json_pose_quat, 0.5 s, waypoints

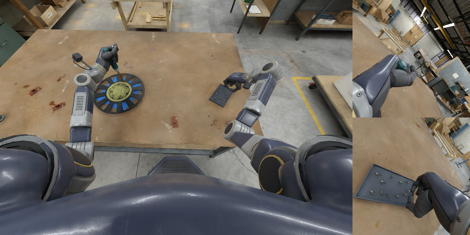R 570 -322 781, 0 0 -100, 78 63 0, 2, tips 17 35 106, 19 59 108, 6 44 74, -10 40 66, -21 39 59. L 660 276 970, 49 -87 -1, -87 -49 -7, 0, tips 35 -65 103, 20 -40 66, 5 -39 66, -10 -33 63, -22 -32 60. Base. Head 0 64. Camera 97 1 1351, 44 0 -90, 0 -100 0
{"right": {"position": [0.570, -0.322, 0.781], "rotation": [0.002, 0.431, 0.902, 0.001], "gripper": 0.002, "thumb": [0.017, 0.035, 0.106], "index": [0.019, 0.059, 0.108], "middle": [0.006, 0.044, 0.074], "ring": [-0.010, 0.040, 0.066], "little": [-0.021, 0.039, 0.059]}, "left": {"position": [0.660, 0.276, 0.970], "rotation": [0.332, 0.601, -0.379, 0.621], "gripper": 0.000, "thumb": [0.035, -0.065, 0.103], "index": [0.020, -0.040, 0.066], "middle": [0.005, -0.039, 0.066], "ring": [-0.010, -0.033, 0.063], "little": [-0.022, -0.032, 0.060]}, "base": [0.000, 0.000, 0.000], "head": [0.001, 1.111]}

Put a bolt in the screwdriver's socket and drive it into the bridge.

{"left": {"position": [0.659, 0.275, 0.976], "rotation": [0.331, 0.603, -0.380, 0.619], "thumb": [0.034, -0.067, 0.100], "index": [0.021, -0.046, 0.055], "middle": [0.004, -0.044, 0.055], "ring": [-0.010, -0.042, 0.056], "little": [-0.022, -0.040, 0.050]}, "head": [-0.001, 1.110]}
